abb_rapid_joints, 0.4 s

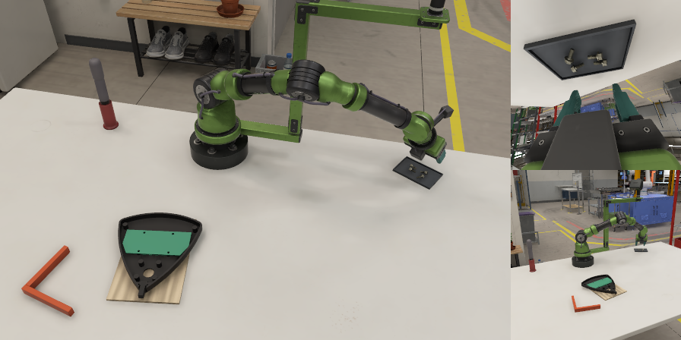R joints -60 61 44 76 -11 42 99, -80 590 46, -56 32 -76, -49 -87 0, 61. Camera 1006 356 878, -72 -18 -67, -24 97 0
MoveAbsJ [-60.1,61.3,44.1,75.6,-11.2,41.8,98.7], vmax, fine, tool0;
g_MoveTo 60.6;

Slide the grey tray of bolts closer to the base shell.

MoveAbsJ [-59.9,64.0,45.9,74.6,-15.0,40.5,101.1], vmax, fine, tool0;
